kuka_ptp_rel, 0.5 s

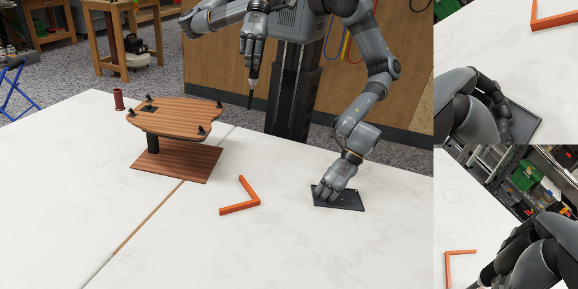R joints 63 14 -58 112 30 -98 66, 479 158 1138, 5 1 -100, 92 38 5, 19, tips 16 27 123, 25 64 125, 6 60 124, -14 43 56. L joints -20 36 0 100 46 -45 3, 420 416 762, -5 -22 -97, -100 -7 6, 0, tips 17 -40 108, 24 -52 110, 6 -44 75, -13 -40 67. Torso joints 741. Base. Camera 1197 638 1406, -64 -55 -54, -66 75 2

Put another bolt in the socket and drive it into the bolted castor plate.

R: PTP_REL {A1 -0.02, A2 0.02, A3 0.00, A4 0.06, A5 -0.01, A6 -0.02, A7 0.01}
R: GRIP(4.5)
L: PTP_REL {A1 -0.32, A2 0.08, A3 0.17, A4 0.56, A5 -0.07, A6 -0.20, A7 0.20}
L: GRIP(0.1)
L: SET_thumb({thumb_x 0.8, thumb_y -2.0, thumb_z -1.1})
L: SET_index({index_x -0.3, index_y 1.6, index_z -2.4})
L: SET_middle({middle_x 0.0, middle_y 0.0, middle_z -4.9})
L: SET_ring({ring_x 0.0, ring_y 0.0, ring_z -4.9})
